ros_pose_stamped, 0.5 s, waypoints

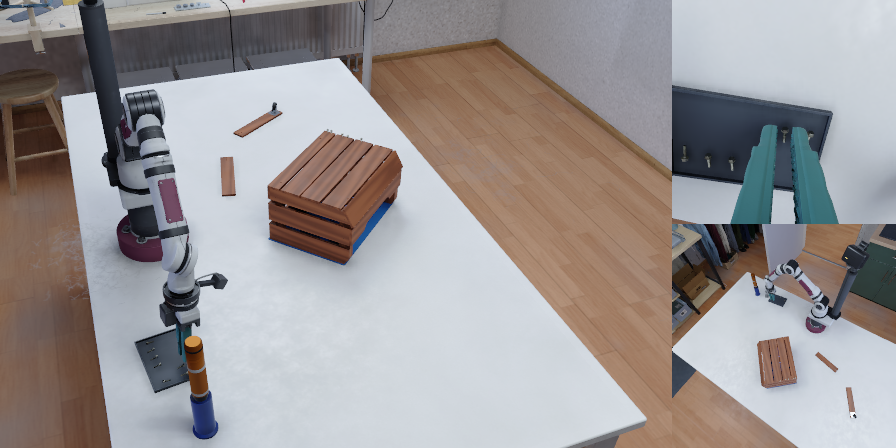R -2 -432 40, -7 -1 -100, 20 -98 -1, 11. Camera -82 -1475 1144, 28 74 -61, 94 -35 2
pose: {position: {x: -0.0023, y: -0.4318, z: 0.0401}, orientation: {x: 0.994, y: 0.102, z: -0.037, w: 0.001}}
gripper: {position: 0.0110}

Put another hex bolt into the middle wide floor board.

pose: {position: {x: -0.0029, y: -0.4340, z: 0.0160}, orientation: {x: 0.994, y: 0.102, z: -0.049, w: 0.004}}
